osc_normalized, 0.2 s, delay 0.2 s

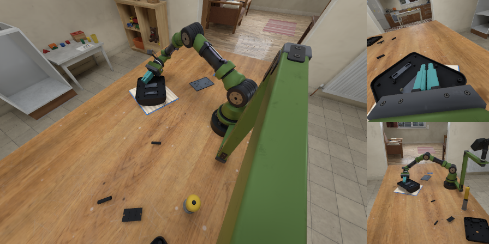R 529 -1 88, 12 93 -35, 99 -13 0, 6. Camera 16 436 537, 29 -51 -81, -87 -49 0

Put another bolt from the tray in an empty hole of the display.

[-0.006, -0.003, -0.013, 0.000, 0.000, 0.000, 1.00]
